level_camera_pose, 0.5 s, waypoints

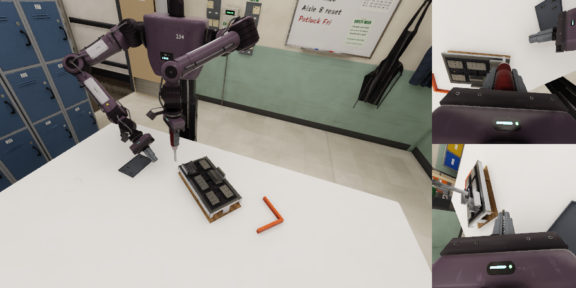R -246 671 716, 67 57 -48, -72 65 -24, 2. L -133 507 665, -1 100 0, -54 0 84, 33. Base. Camera 753, 5 61 79, 100 -9 0
R438668429567557452428565476002 L467627416499600500446500584033 B500500500

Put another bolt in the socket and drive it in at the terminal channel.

R447664424578528444438524425000 L458626417499600500466500594023
